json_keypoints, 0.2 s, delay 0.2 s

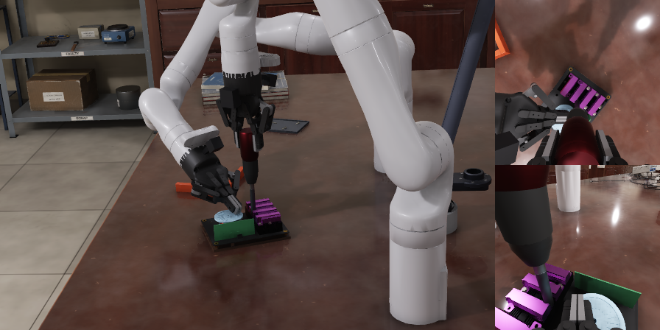R 412 11 825, -60 64 -48, 72 69 0, 0. L 369 10 968, -3 -4 -100, -84 54 0, 37. Camera 175 1571 1524, 12 -92 -36, -99 -10 -7
{"right": {"points": [484.8, -65.2, 882.4, 405.0, 4.4, 824.9, 419.5, 18.2, 825.0]}, "left": {"points": [372.1, 14.1, 1087.5, 344.7, 25.1, 967.7, 392.9, -6.0, 967.5]}}

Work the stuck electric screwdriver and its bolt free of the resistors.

{"right": {"points": [483.4, -63.6, 868.0, 404.9, 5.4, 808.1, 419.5, 19.1, 808.2]}, "left": {"points": [372.2, 14.3, 1087.5, 348.8, 22.6, 967.7, 388.9, -3.2, 967.5]}}
